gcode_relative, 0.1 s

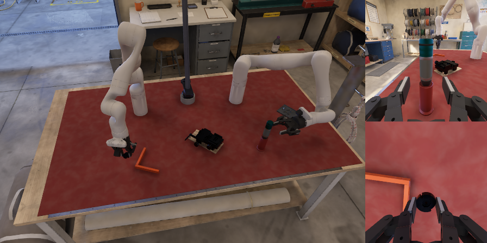R 472 -417 101, 1 0 -100, -28 -96 0, 35. L 482 410 144, 17 -98 0, -98 -17 0, 58. Camera 1264 -256 1093, -69 12 -71, 17 98 0

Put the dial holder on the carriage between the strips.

T1 G91 G1 X-4.7 Y23.5 Z2.6 A0.0 B-0.3 C4.6 S25.5
T2 G91 G1 X0.0 Y-0.1 Z0.0
